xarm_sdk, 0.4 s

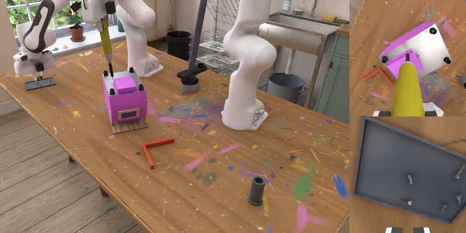R 559 -567 56, 2 10 -99, -99 -11 -3, 11. L 467 -3 426, -5 3 -100, -82 -57 3, 34. Camera 1031 974 735, -58 -61 -54, -73 69 0
right.set_servo_cartesian([559.4, -567.3, 55.9, -178.1, 5.6, -83.3])
right.set_gripper_position(115)
left.set_servo_cartesian([466.7, -2.6, 425.9, 178.5, 2.9, -55.5])
left.set_gripper_position(357)

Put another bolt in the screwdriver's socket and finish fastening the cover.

right.set_servo_cartesian([557.8, -598.6, 44.9, -179.7, -0.1, -70.2])
left.set_servo_cartesian([466.7, -2.6, 427.1, 178.5, 3.0, -55.5])
left.set_gripper_position(0)
